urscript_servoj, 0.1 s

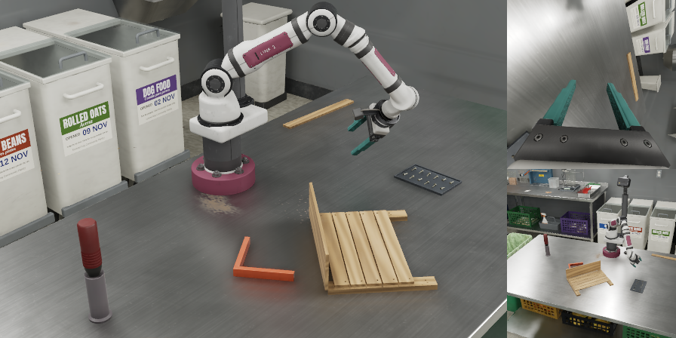R joints -34 53 86 3 92 -66, 215 292 78, -69 13 -71, -56 52 64, 60. Camera 1293 -1259 952, -61 65 -45, 74 67 -3
servoj([-0.5982, 0.9293, 1.5086, 0.0554, 1.6003, -1.1438])
rq_move(63)

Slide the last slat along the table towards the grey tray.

servoj([-0.6747, 0.9377, 1.5374, 0.1432, 1.6020, -0.9725])
